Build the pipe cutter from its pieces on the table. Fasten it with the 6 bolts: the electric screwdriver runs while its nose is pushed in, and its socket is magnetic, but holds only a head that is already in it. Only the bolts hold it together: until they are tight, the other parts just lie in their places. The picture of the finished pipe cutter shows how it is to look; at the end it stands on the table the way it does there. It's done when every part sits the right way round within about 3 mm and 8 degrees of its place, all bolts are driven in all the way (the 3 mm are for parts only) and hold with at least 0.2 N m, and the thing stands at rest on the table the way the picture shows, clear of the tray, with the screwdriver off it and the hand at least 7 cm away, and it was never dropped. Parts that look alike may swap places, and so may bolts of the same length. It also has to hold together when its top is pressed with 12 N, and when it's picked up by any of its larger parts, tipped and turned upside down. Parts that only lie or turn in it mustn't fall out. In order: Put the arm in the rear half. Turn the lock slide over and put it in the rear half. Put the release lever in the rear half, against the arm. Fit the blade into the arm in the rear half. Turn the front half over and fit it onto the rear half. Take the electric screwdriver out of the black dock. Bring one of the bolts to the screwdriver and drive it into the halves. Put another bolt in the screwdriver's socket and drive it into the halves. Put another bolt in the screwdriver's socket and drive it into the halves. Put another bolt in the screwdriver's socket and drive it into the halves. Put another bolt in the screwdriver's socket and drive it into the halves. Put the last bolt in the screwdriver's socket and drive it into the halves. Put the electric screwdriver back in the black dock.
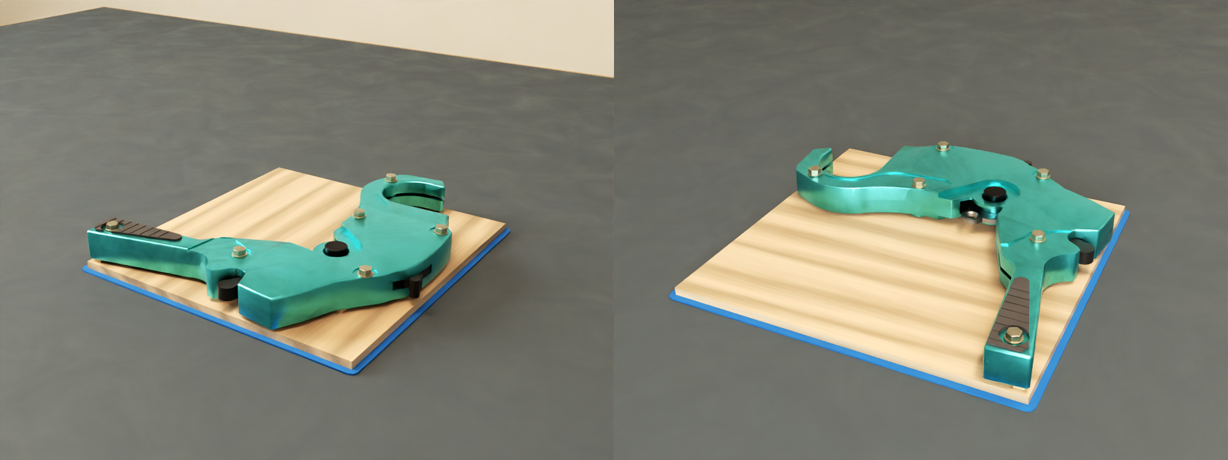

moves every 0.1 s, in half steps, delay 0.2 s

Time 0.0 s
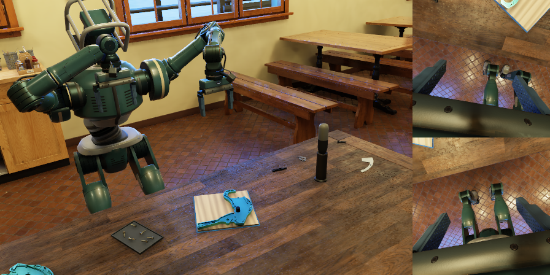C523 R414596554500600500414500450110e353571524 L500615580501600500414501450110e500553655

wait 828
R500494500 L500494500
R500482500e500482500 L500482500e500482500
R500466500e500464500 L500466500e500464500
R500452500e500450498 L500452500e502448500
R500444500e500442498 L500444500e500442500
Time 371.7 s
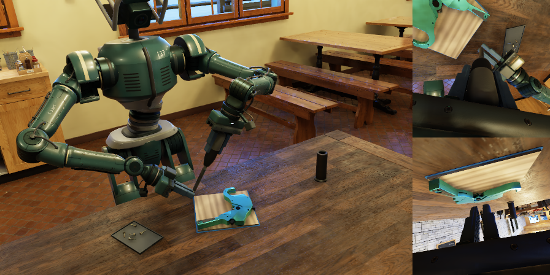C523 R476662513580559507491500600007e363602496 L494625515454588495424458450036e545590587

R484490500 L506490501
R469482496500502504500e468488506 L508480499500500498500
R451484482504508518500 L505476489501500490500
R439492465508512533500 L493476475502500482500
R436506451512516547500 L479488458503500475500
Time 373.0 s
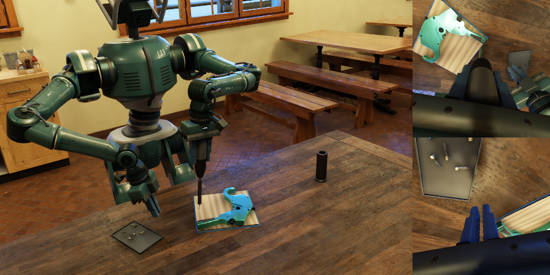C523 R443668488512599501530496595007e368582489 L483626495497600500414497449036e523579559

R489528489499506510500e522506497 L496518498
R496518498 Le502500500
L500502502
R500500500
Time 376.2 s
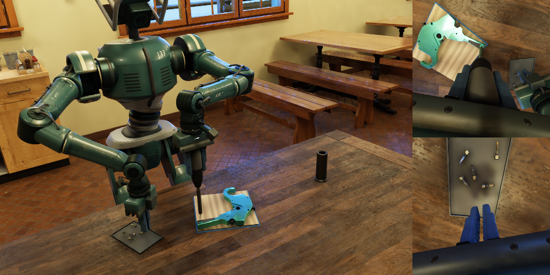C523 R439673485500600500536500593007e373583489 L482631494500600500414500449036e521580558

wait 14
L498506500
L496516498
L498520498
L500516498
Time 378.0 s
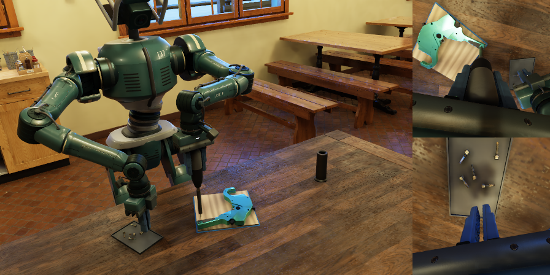C523 R439673485500600500536500593007e373583489 L482632494500600500414500449036e521581558

L500508500
hold
L500500500
hold
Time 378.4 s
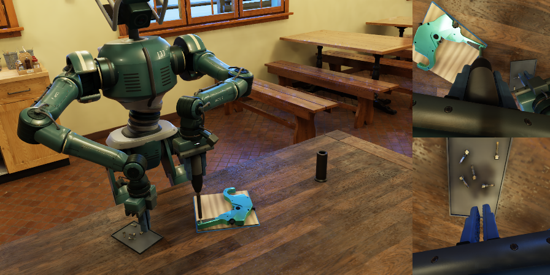C523 R439673485500600500536500593007e373583489 L482635494500600500414500449036e521582558

hold
hold
hold
hold
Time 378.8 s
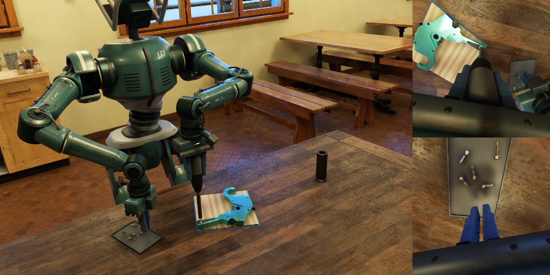C523 R439673485500600500536500593007e373583489 L482635494500600500414500449036e521582558

L498498502
hold
L498498502
L498500502
hold
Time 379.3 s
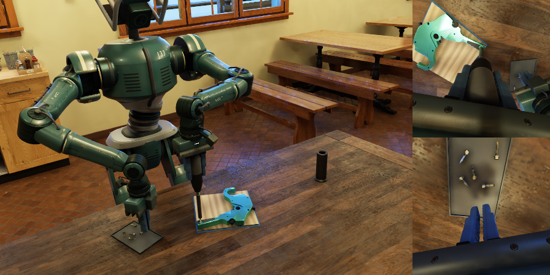C523 R439673485500600500536500593007e373583489 L481635494500600500414500449036e521582558

hold
hold
L502498498
hold
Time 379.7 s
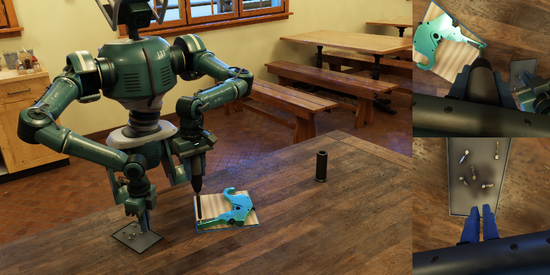C523 R439673485500600500536500593007e373583489 L481635494500600500414500449036e521582558

L500498498
L500498498
hold
hold
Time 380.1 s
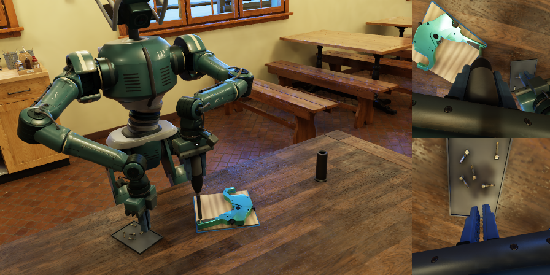C523 R439673485500600500536500593007e373583489 L481635494500600500414500449036e521582558

L500498500
L500500500
L500508500
L500514502
L500514500
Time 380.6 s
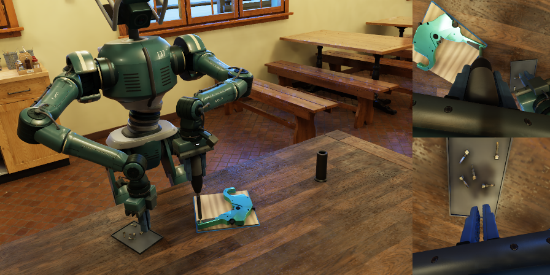C523 R439673485500600500536500593007e373583489 L481636494500600500414500449036e520583558

L500512500
L500510500
L502514500
R500500500500500502500 L502512498
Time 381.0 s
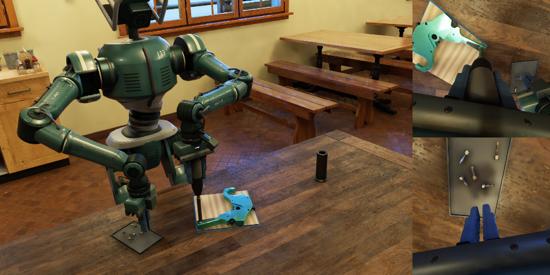C523 R439673485500600500536500593007e373583489 L481638494500600500414500449036e520584558

hold
L500508500498500498500
hold
hold
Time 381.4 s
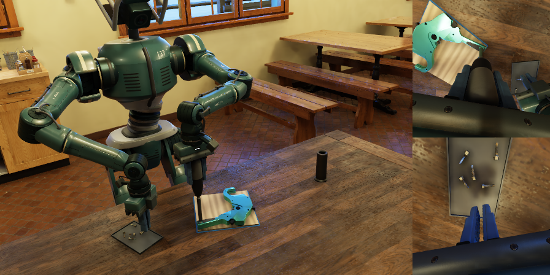C523 R439673485499600500536500593007e373583488 L481639494500600500414500450036e520584558

hold
L502510500
L502512500
hold
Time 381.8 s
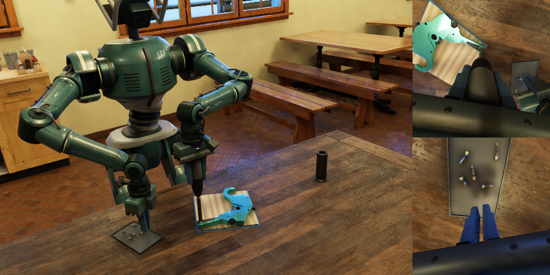C523 R439673485499600500536500593007e373583488 L481639494500600500414500449036e520584558

hold
R500502498
hold
L502514498
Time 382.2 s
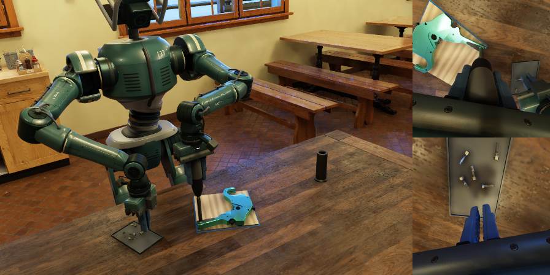C523 R439673485499600500536500593007e373583488 L481639494500600500414500450036e520584558

hold
hold
hold
hold
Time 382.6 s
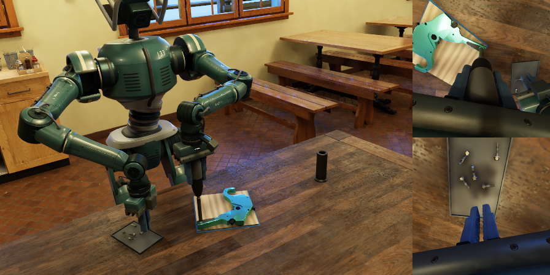C523 R439673485499600500536500593007e373583488 L481639494500600500414500450036e520584558

hold
L504516500
hold
L502516500
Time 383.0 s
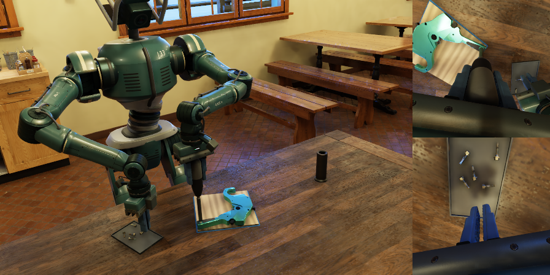C523 R439673485499600500536500593007e373583488 L481639494500600500414500450036e520584558

L502518498
hold
hold
L502520500
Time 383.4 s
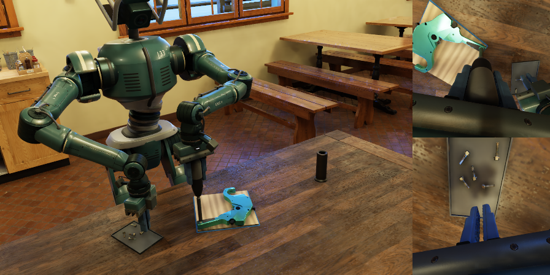C523 R439673485499600500536500593007e373583488 L481639494500600500414500450036e520584558

hold
hold
L502520500
hold
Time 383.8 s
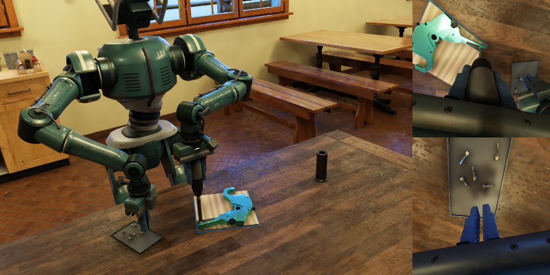C523 R439673485499600500536500593007e373583488 L481639494500600500414500450036e520584558

hold
L502522498
hold
hold
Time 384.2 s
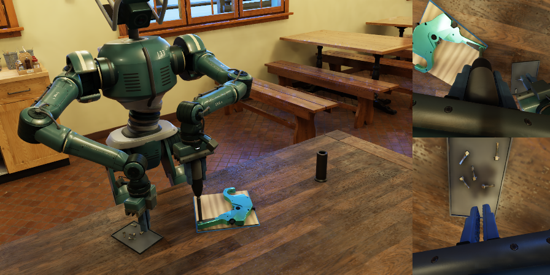C523 R439673485499600500536500593007e373583488 L481639494500600500414500450036e520584558

R502502498
L502524500
hold
hold
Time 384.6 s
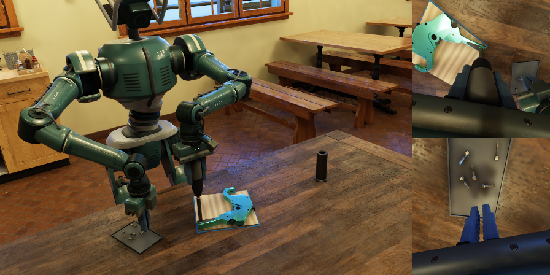C523 R439673485499600500536500593007e373583488 L481639494500600500414501450036e520584558

hold
hold
hold
hold
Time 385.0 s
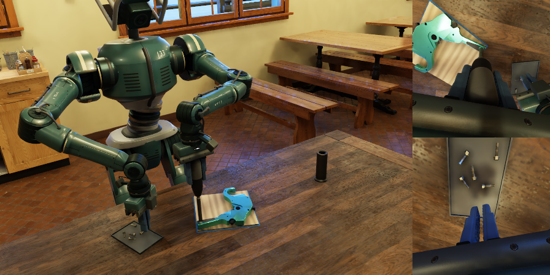C523 R439673485499600500536500593007e373583488 L481639494500600500414500449036e520584558

hold
hold
hold
hold
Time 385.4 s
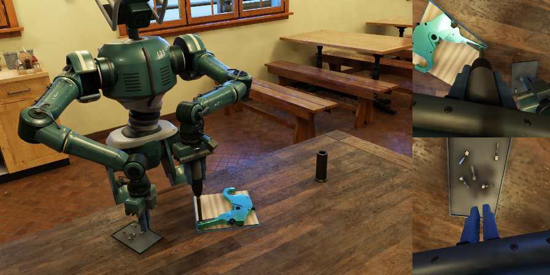C523 R439673485499600500536500593007e373583488 L481639494500600500414500450036e520584558

hold
hold
hold
hold
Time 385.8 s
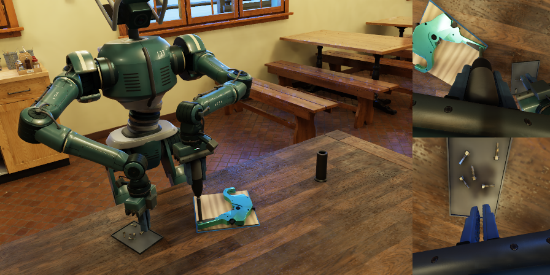C523 R439673485499600500536500593007e373583488 L481639494501600500414501450036e520584558

hold
hold
hold
hold
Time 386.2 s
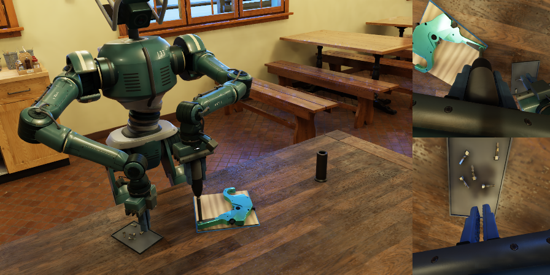C523 R439673485499600500536500593007e373583488 L481639494500600500414500450036e520584558

hold
hold
hold
hold
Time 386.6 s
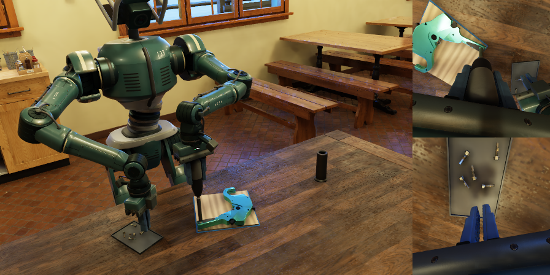C523 R439673485499600500536500593007e373583488 L481639494501600500414500450036e520584558

hold
hold
hold
hold
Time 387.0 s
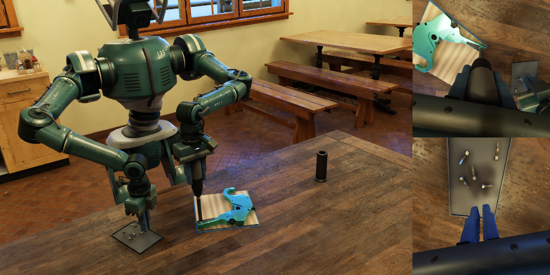C523 R439673485499600500536500593007e373583488 L481639494500600500414500449036e520584558

hold
hold
hold
hold
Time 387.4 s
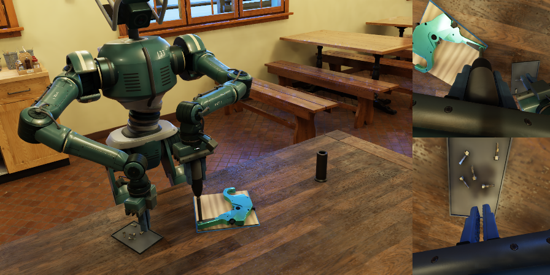C523 R439673485499600500536500593007e373583488 L481639494501600500414500450036e520584558

hold
hold
hold
hold
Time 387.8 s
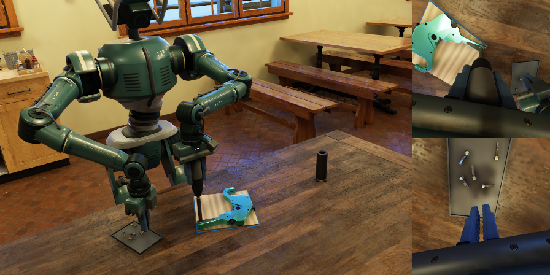C523 R439673485499600500536500593007e373583488 L481639494500600500414500450036e520584558

hold
hold
hold
hold
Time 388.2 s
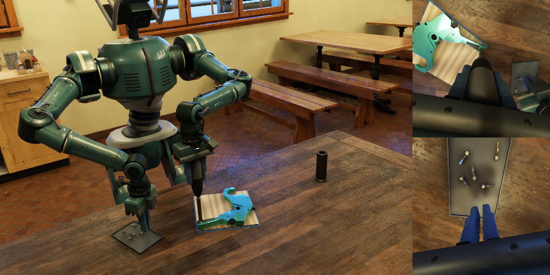C523 R439673485499600500536500593007e373583488 L481639494501600500414501450036e520584558

hold
hold
hold
hold
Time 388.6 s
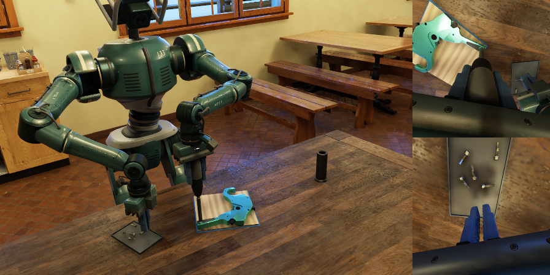C523 R439673485499600500536500593007e373583488 L481639494501600500414500450036e520584558

hold
hold
hold
hold
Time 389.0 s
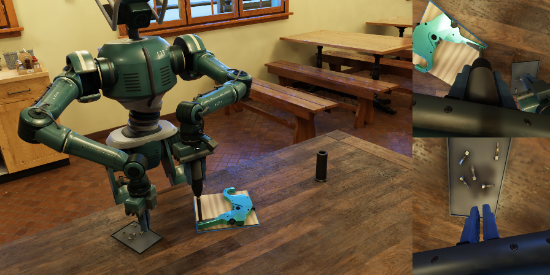C523 R439673485499600500536500593007e373583488 L481639494500600500414500450036e520584558

hold
hold
hold
hold
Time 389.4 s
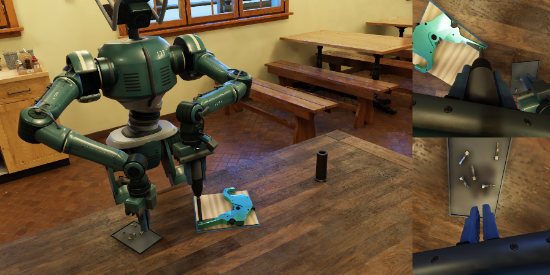C523 R439673485499600500536500593007e373583488 L481639494500600500414500450036e520584558

hold
hold
hold
hold
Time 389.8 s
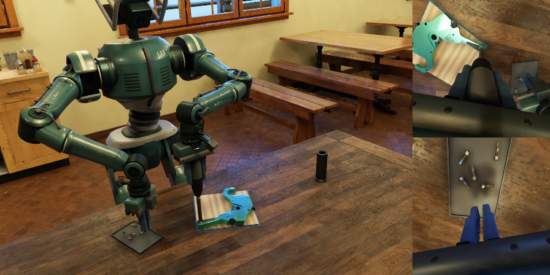C523 R439673485499600500536500593007e373583488 L481639494501600500414501450036e520584558

hold
hold
hold
hold
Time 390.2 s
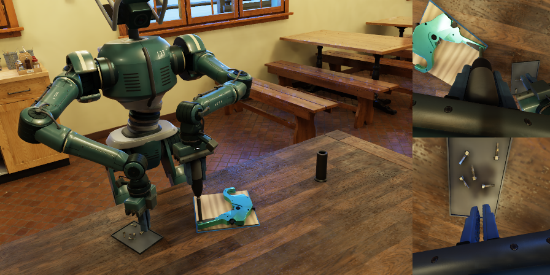C523 R439673485499600500536500593007e373583488 L481639494500600500414500449036e520584558

hold
hold
hold
hold
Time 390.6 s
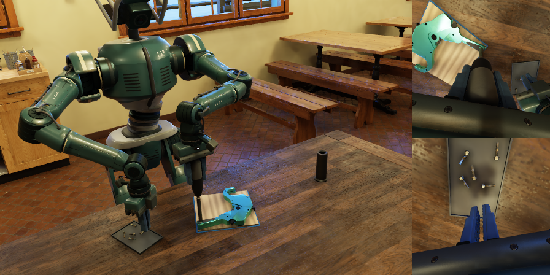C523 R439673485499600500536500593007e373583488 L481639494500600500414500449036e520584558

hold
hold
hold
hold
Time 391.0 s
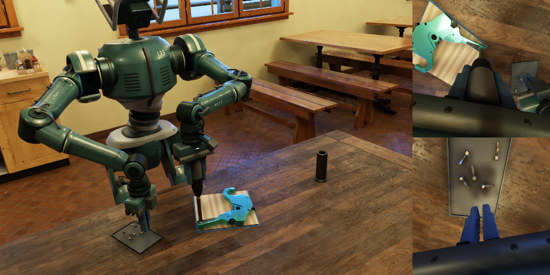C523 R439673485499600500536500593007e373583488 L481639494501600500414501450036e520584558

hold
hold
hold
hold
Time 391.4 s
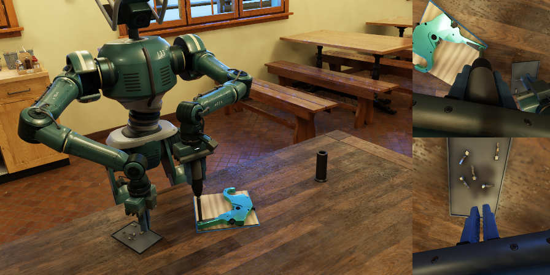C523 R439673485499600500536500593007e373583488 L481639494500600500414500449036e520584558

hold
hold
hold
hold
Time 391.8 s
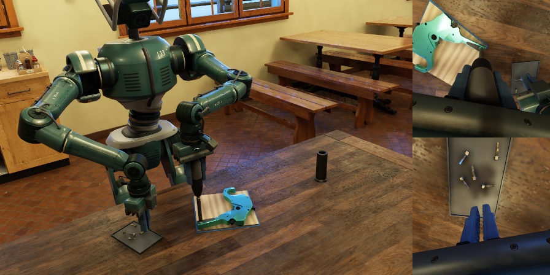C523 R439673485499600500536500593007e373583488 L481639494501600500414500450036e520584558

hold
hold
hold
hold
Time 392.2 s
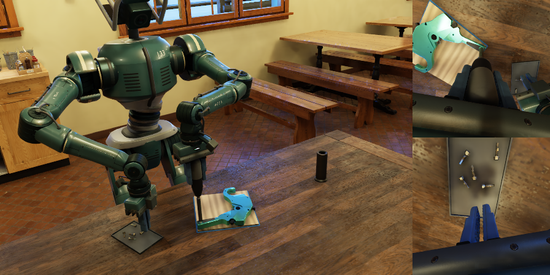C523 R439673485499600500536500593007e373583488 L481639494500600500414500449036e520584558

hold
hold
hold
hold
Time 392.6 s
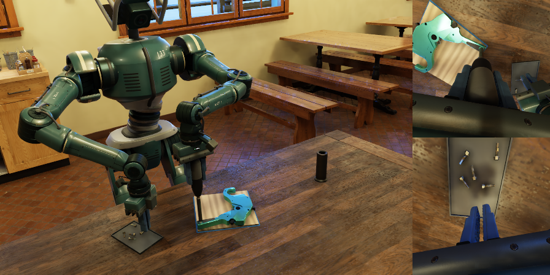C523 R439673485499600500536500593007e373583488 L481639494500600500414500450036e520584558

hold
hold
hold
hold
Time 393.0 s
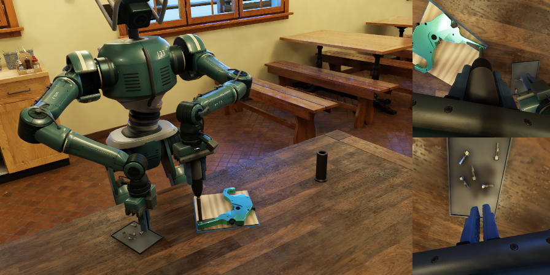C523 R439673485499600500536500593007e373583488 L481639494500600500414500450036e520584558

hold
hold
hold
hold
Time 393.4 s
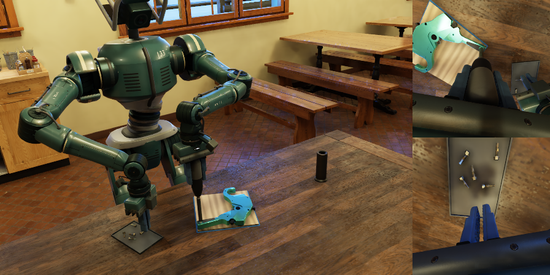C523 R439673485499600500536500593007e373583488 L481639494500600500414500450036e520584558

hold
hold
hold
hold
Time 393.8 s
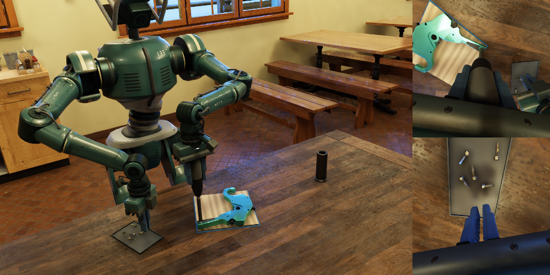C523 R439673485499600500536500593007e373583488 L481639494500600500414500450036e520584558

hold
hold
hold
hold
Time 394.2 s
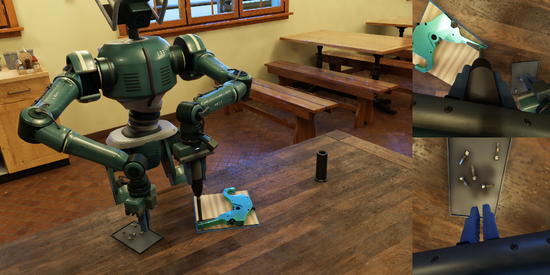C523 R439673485499600500536500593007e373583488 L481639494500600500414500449036e520584558

hold
hold
hold
hold
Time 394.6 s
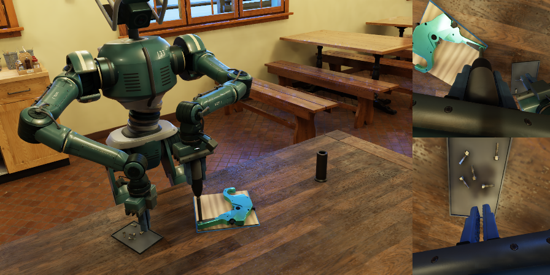C523 R439673485499600500536500593007e373583488 L481639494501600500414500450036e520584558

hold
hold
hold
hold
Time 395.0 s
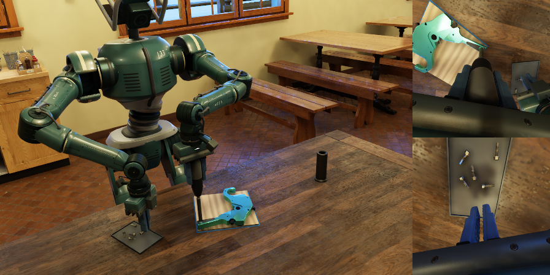C523 R439673485499600500536500593007e373583488 L481639494500600500414500450036e520584558

hold
hold
hold
hold
